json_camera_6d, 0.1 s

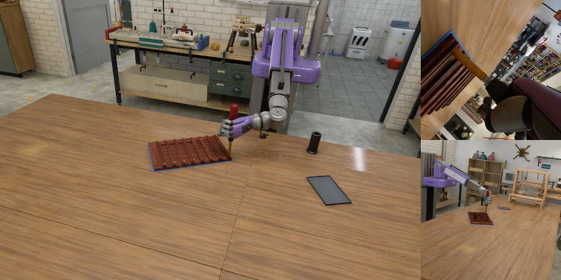R 30 -49 1125, -85 -21 47, -50 56 -66, 0, tips 36 64 102, 19 31 73, 5 29 74, -8 26 68, -20 28 65. Base. Camera 663, 5 -85 -52
{"arm": {"position": [0.030, -0.049, 1.125], "rotation": [0.126, 0.799, 0.588, -0.503, 0.562, -0.656], "gripper": 0.000, "thumb": [0.036, 0.064, 0.102], "index": [0.019, 0.031, 0.073], "middle": [0.005, 0.029, 0.074], "ring": [-0.008, 0.026, 0.068], "little": [-0.020, 0.028, 0.065]}, "base": [0.000, 0.000, 0.000]}

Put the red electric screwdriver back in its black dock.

{"arm": {"position": [0.030, -0.051, 1.123], "rotation": [0.126, 0.791, 0.598, -0.504, 0.570, -0.648], "gripper": 0.000, "thumb": [0.034, 0.066, 0.101], "index": [0.019, 0.030, 0.070], "middle": [0.005, 0.029, 0.074], "ring": [-0.008, 0.026, 0.066], "little": [-0.018, 0.029, 0.050]}, "base": [0.000, 0.000, 0.000]}
